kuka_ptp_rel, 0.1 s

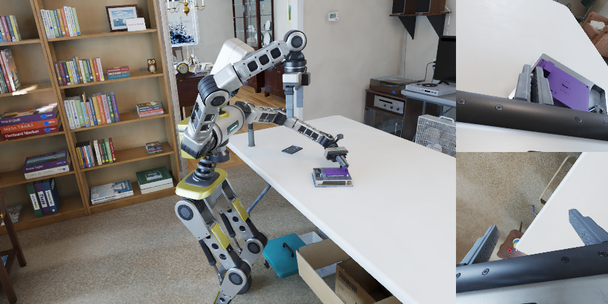R joints 149 24 -126 55 -43 115 -155, 441 -232 1277, 0 1 -100, 0 100 1, 110. L joints 52 64 -81 57 -1 56 -108, 538 383 823, 60 -74 -30, -76 -65 10, 6. Torso joints 365. Base. Camera 718 -1309 1580, -41 83 -37, 91 41 -8

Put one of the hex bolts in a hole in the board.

R: PTP_REL {A1 0.05, A2 0.07, A3 0.00, A4 0.09, A5 0.00, A6 -0.01, A7 0.01}
L: PTP_REL {A1 0.13, A2 0.00, A3 -0.01, A4 -0.15, A5 -0.09, A6 0.14, A7 0.12}
L: GRIP(5.9)
